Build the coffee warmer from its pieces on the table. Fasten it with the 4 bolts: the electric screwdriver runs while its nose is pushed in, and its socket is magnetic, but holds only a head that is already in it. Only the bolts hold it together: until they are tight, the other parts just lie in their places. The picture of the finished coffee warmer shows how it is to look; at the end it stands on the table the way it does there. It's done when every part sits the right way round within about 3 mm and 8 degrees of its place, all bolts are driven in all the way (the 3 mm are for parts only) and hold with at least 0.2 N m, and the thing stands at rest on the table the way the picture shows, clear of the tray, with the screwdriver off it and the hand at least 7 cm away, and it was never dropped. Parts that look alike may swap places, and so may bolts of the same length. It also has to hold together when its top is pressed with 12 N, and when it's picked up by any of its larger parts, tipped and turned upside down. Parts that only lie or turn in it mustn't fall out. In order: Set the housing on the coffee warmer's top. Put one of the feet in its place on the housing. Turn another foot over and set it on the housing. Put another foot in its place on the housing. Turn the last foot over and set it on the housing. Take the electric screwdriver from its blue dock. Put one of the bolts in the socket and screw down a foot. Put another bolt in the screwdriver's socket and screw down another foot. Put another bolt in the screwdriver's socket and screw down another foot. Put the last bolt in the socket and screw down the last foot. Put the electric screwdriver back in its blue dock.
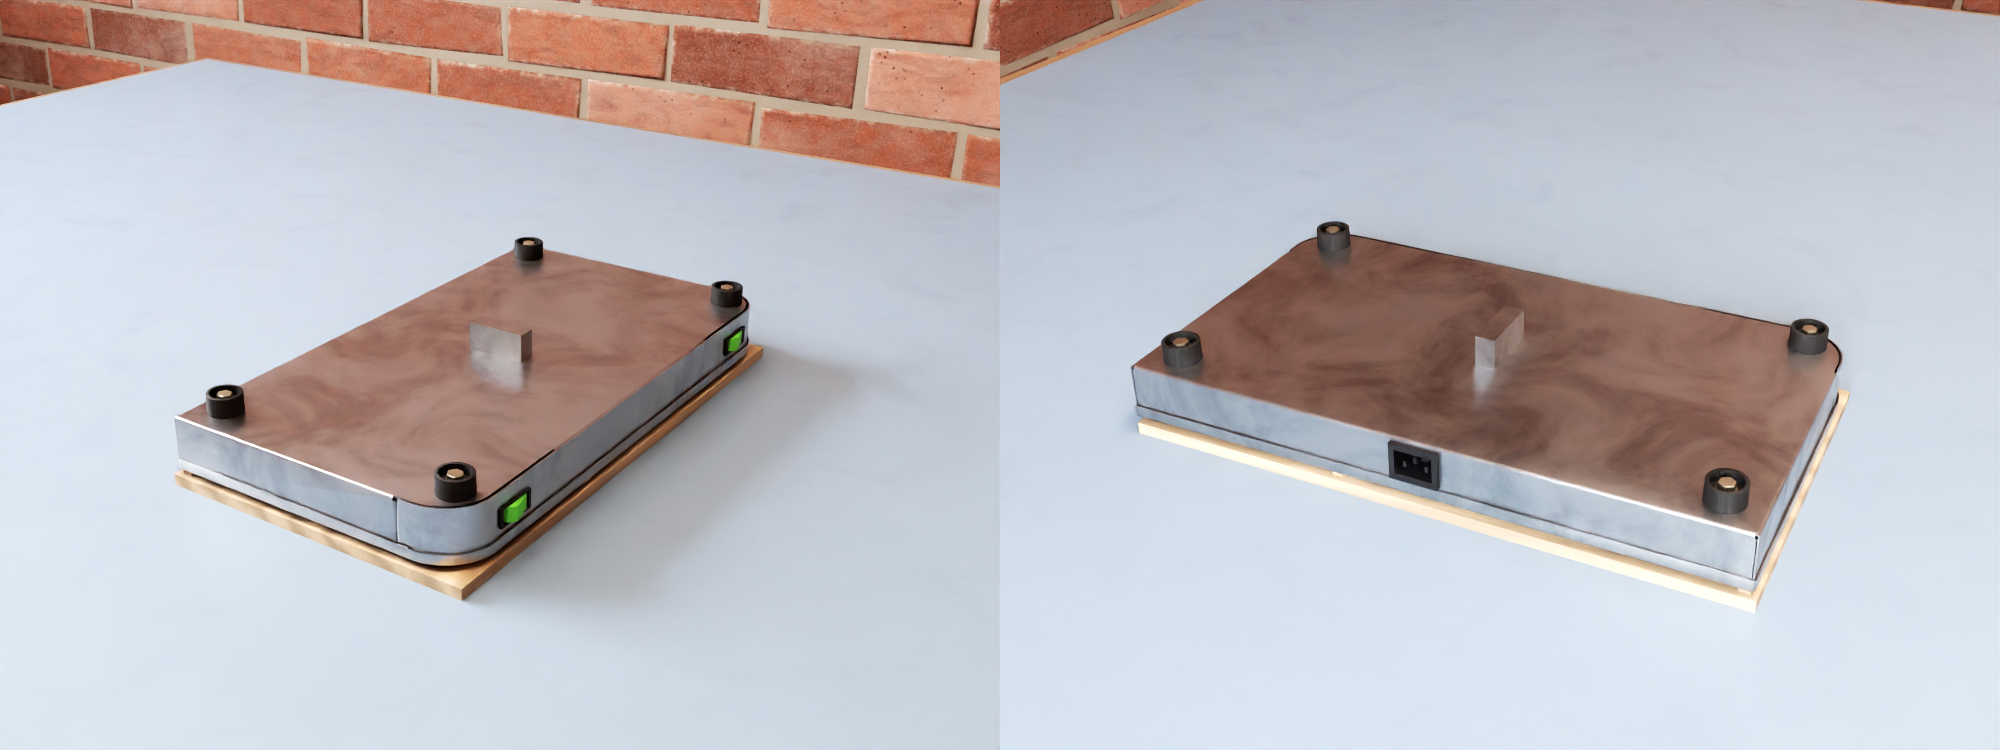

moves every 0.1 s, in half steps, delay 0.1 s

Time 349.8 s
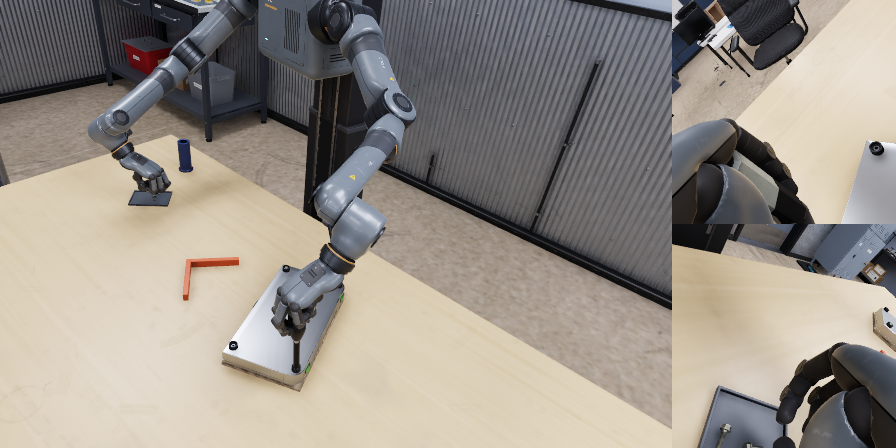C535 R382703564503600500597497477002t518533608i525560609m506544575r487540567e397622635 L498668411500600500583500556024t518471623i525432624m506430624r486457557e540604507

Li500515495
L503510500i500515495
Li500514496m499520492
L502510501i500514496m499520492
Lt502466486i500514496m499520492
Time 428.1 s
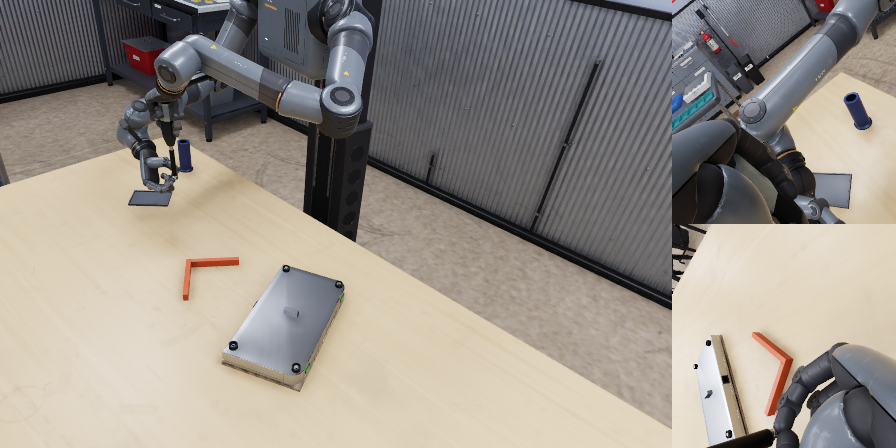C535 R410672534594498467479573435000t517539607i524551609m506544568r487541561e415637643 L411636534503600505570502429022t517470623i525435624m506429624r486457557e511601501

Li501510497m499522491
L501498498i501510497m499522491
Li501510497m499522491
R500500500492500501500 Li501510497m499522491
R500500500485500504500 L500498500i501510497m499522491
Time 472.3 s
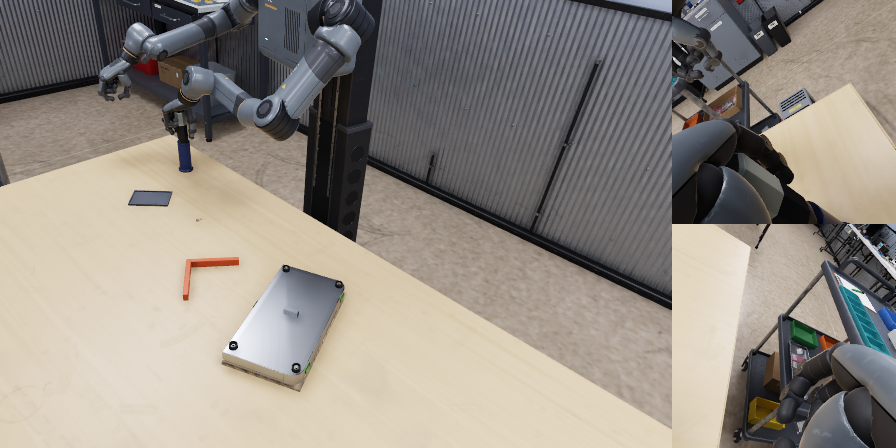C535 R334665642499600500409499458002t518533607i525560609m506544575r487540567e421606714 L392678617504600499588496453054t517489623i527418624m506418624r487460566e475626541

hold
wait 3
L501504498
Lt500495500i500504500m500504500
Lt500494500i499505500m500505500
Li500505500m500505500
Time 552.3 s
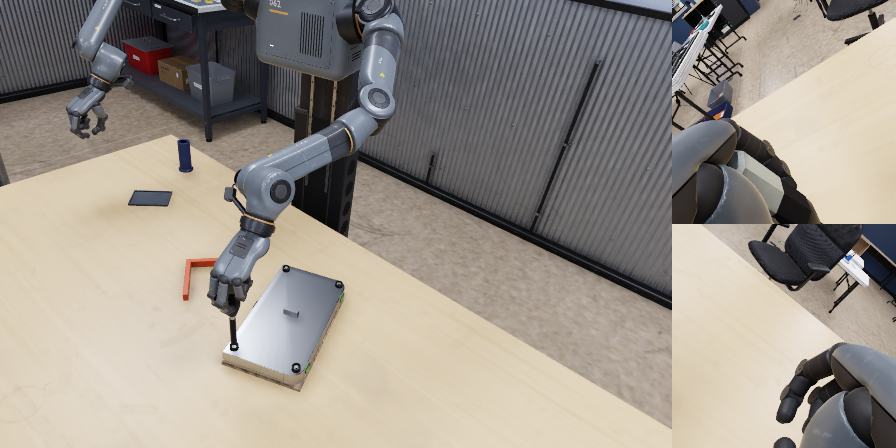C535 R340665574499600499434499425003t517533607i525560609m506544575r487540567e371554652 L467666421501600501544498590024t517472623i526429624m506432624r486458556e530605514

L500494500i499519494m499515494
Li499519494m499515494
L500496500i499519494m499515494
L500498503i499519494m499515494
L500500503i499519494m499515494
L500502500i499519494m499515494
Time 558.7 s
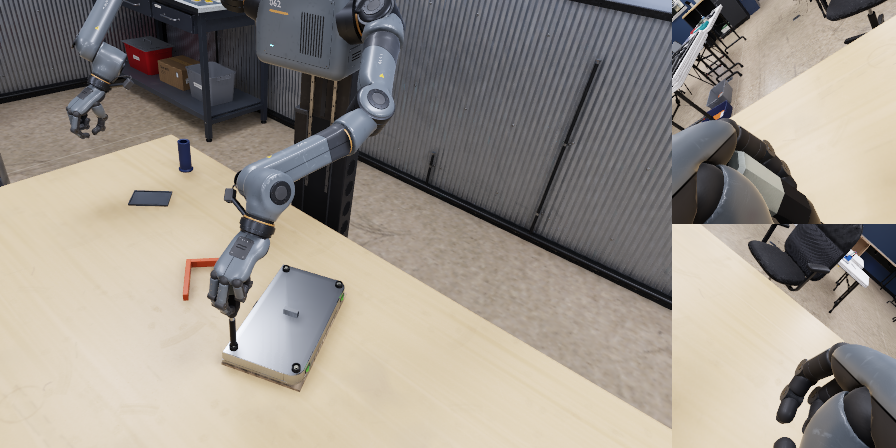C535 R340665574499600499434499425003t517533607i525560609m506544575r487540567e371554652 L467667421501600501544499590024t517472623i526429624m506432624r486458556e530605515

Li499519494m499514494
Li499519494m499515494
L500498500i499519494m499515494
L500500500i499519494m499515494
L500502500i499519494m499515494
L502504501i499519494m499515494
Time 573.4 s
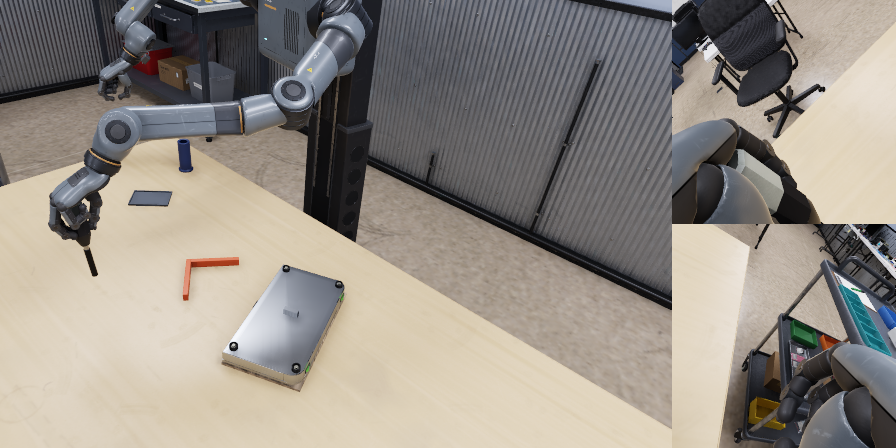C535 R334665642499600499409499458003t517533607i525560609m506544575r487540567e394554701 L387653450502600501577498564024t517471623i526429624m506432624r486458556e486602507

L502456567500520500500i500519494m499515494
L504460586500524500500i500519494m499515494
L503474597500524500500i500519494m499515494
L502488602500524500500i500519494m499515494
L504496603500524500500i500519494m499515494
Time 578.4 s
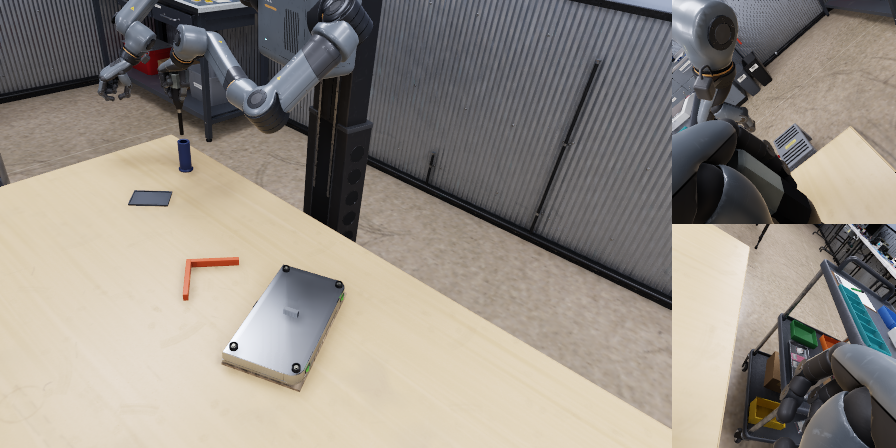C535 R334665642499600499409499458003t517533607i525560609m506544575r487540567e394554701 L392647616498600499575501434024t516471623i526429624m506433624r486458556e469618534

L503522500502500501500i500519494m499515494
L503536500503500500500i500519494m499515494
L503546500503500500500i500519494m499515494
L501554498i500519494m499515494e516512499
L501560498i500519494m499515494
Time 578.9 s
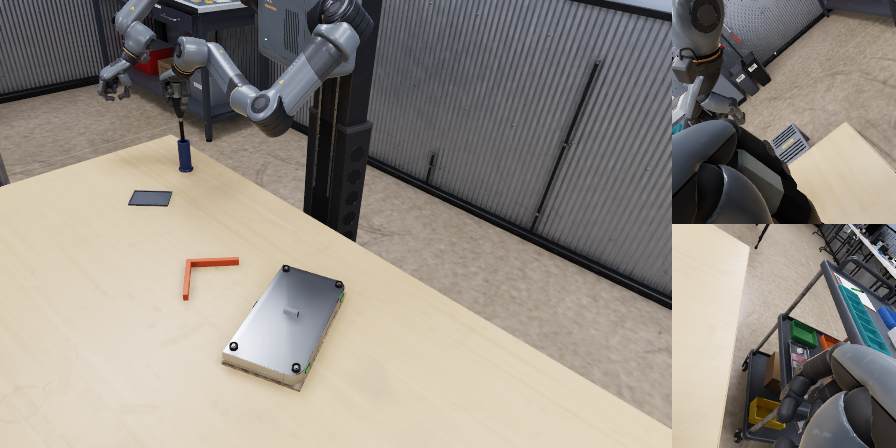C535 R334665642499600499409499458003t517533607i525560609m506544575r487540567e394554701 L392656616498600501576502434024t516471623i526429624m506433624r486458556e472620535

L501558498i500519494m499515494
L503558500i500519494m499515494
L502552501i500519494m499515494
L502540501i500519494m499515494
L502524501i500519494m499515494
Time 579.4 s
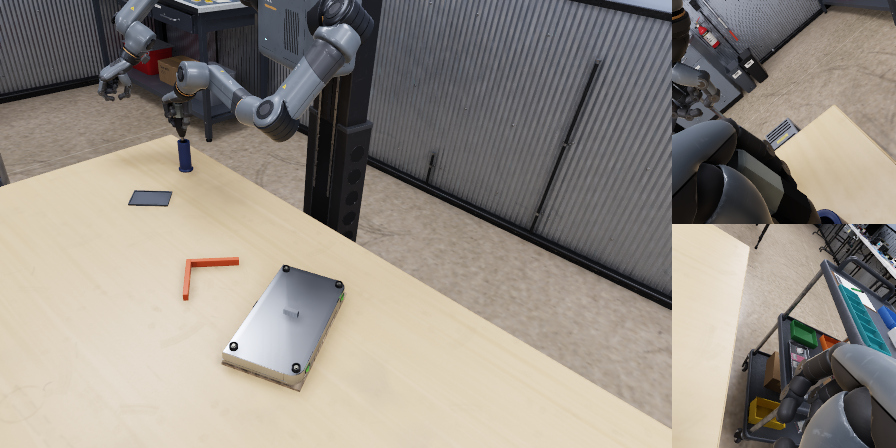C535 R334665642499600499409499458003t517533607i525560609m506544575r487540567e394554701 L392670616498600501576502434024t516471623i526429624m506433624r486458556e475624536

L500510500i500519494m499515493
Li500519494m499515493
Li500519494m499515494
Li500519494m499514494
Li500519494m499514494
L502500501i500519494m499515494
L502504501i500519494m499515494
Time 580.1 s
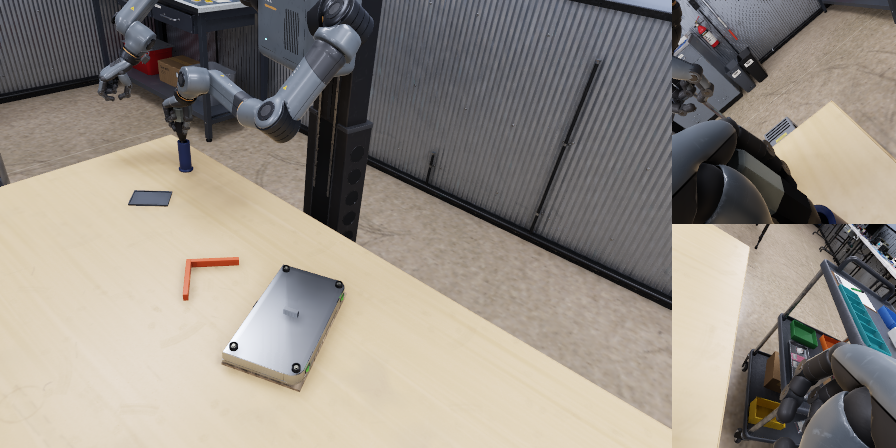C535 R334665642499600499409499458003t517533607i525560609m506544575r487540567e394554701 L392674616498600501576502435024t516471623i526429624m506433624r486458556e476625537

L500506500i500519494m499515494
L500506500t506468486i500519494m499515494
L500508500i500519494m499515494
L500508500i500519494m499514494
L500508500i500519494m499514494
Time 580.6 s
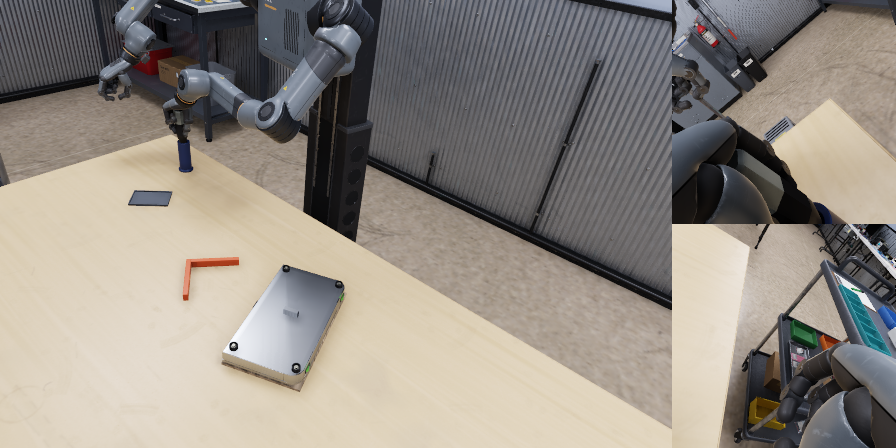C535 R334665642499600499409499458003t517533607i525560609m506544575r487540567e394554701 L392676616498600501576502435024t517471623i526429624m506433624r486458556e476626538

L500496500i500519494m499514494
Li500519494m499514494
Li500519494m499514494
Li500519494m499514494
Li500519494m499514494
Li500519494m499514494
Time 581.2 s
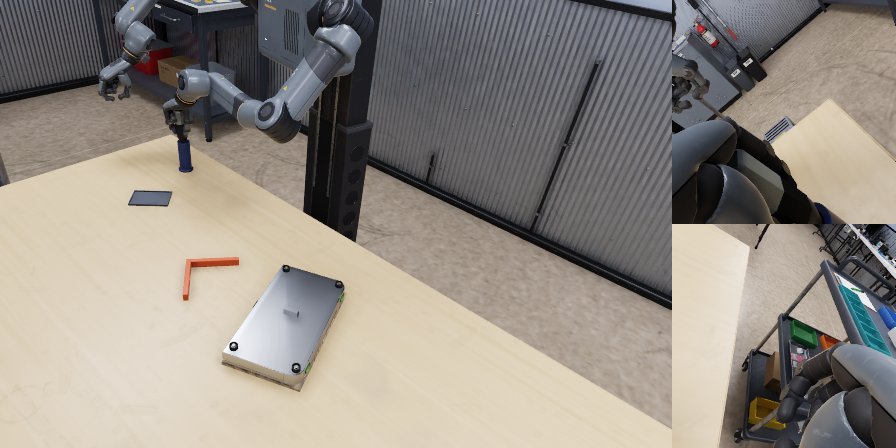C535 R334665642499600499409499458003t517533607i525560609m506544575r487540567e394554701 L392676616498600501576502435024t517471623i526429624m506433624r486458556e476626538

Li500519494m499514494
Lt502483495i500510498m499507497
Lt500499500i500501500m500501500
Lt500501500i500499500m500499500
Lt500501500i500498500m500498500
Lt500501500i500498500m500498500
Lt500501500i500498500m500497500
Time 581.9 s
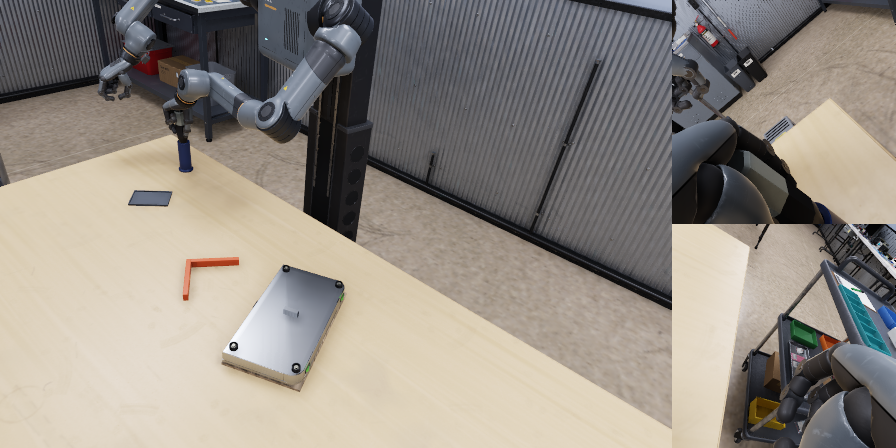C535 R334665642499600499409499458003t517533607i525560609m506544575r487540567e394554701 L392676616498600501576502435028t517474623i526427624m506432625r486458556e476626538

Lt500510500i501492500m500492500r500501504
Lt500515500i501488500m500488500r500502506
Lt500512500i501491500r500502507
L501502498i500497500r500501506
Li500502500
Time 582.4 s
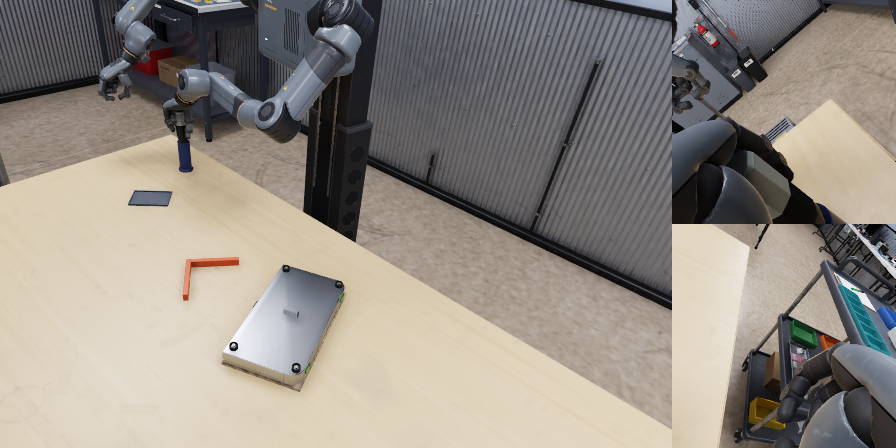C535 R334665642499600499409499458003t517533607i525560609m506544575r487540567e394554701 L392676616498600501576502435053t517487624i527416625m506420625r487460562e476626538

hold
L500492500r500500501
L502478501r500500501
L502458501
L500442500
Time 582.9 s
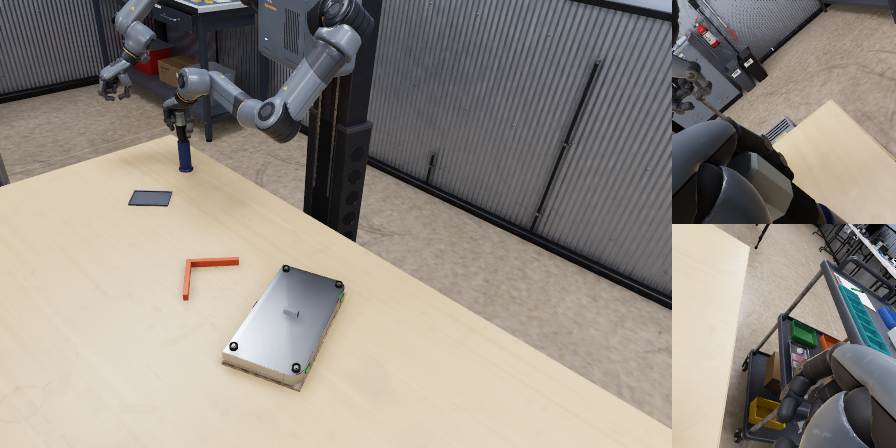C535 R334665642499600499409499458003t517533607i525560609m506544575r487540567e394554701 L392674616498600501576502435055t517489623i527418625m506418625r487460566e476625537

L500434500
L500432500
L500434500
L498438499
L500448500
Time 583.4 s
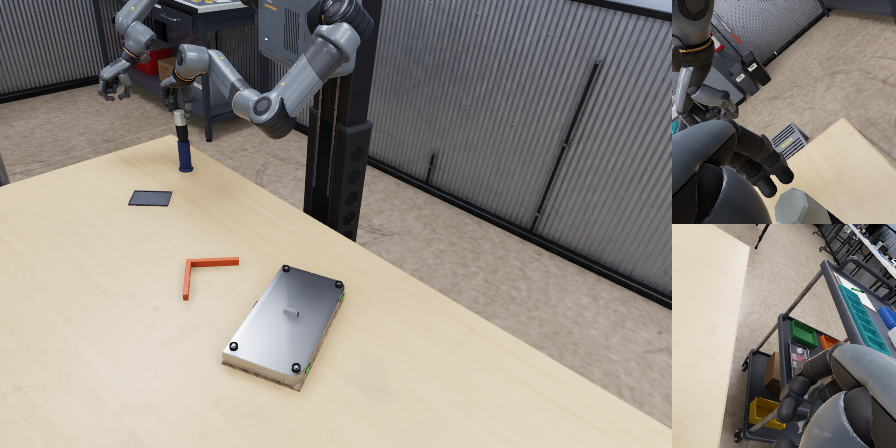C535 R334665642499600499409499458003t517533607i525560609m506544575r487540567e394554701 L392657616498600501576502435055t517489624i527418625m506418625r487460566e473621535

L500462500
L500478500
hold
hold
hold
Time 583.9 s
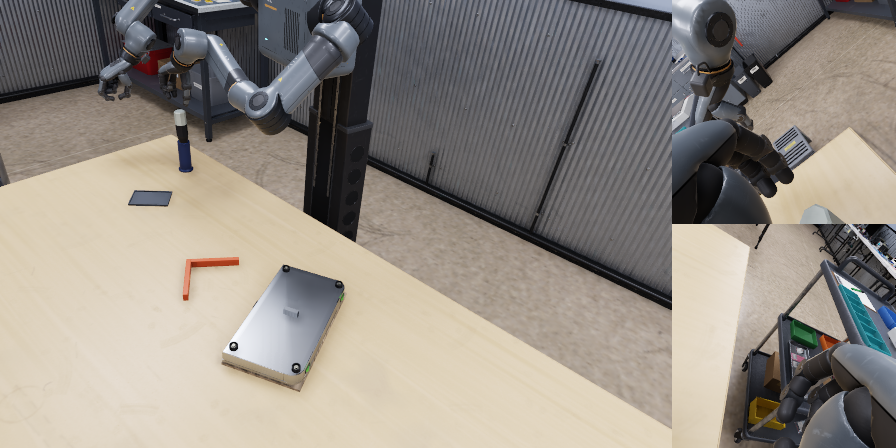C535 R334665642499600499409499458003t517533607i525560609m506544575r487540567e394554701 L392649616498600501575502434055t517489624i527418625m506418625r487460567e470619534

hold
hold
hold
hold
hold
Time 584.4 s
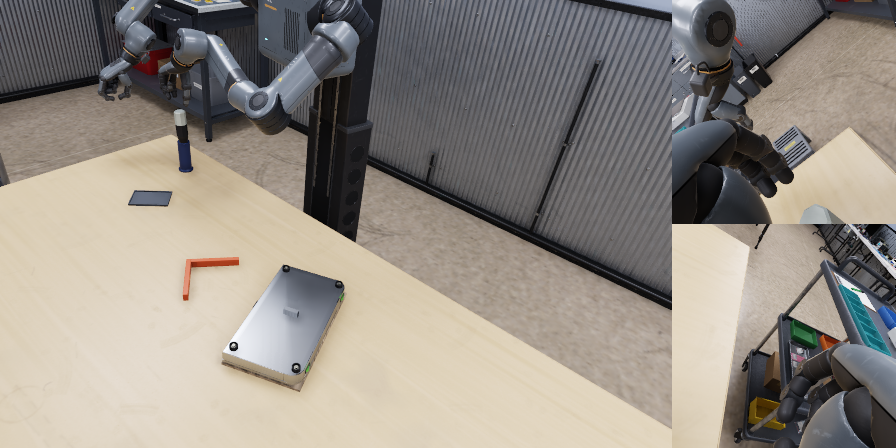C535 R334665642499600499409499458003t517533607i525560609m506544575r487540567e394554701 L392649616498600501575502434055t517489624i527418625m506418625r487460567e470619534

hold
hold
hold
hold
hold
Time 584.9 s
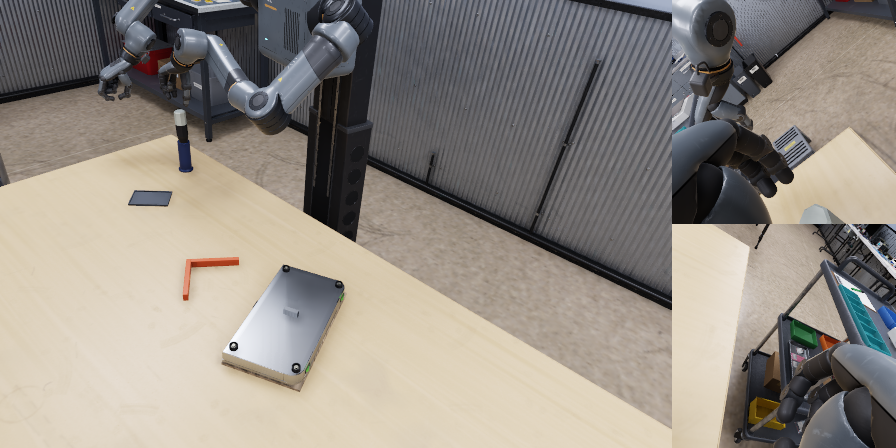C535 R334665642499600499409499458003t517533607i525560609m506544575r487540567e394554701 L392649616498600501575502434055t517489624i527418625m506418625r487460567e470619534

done
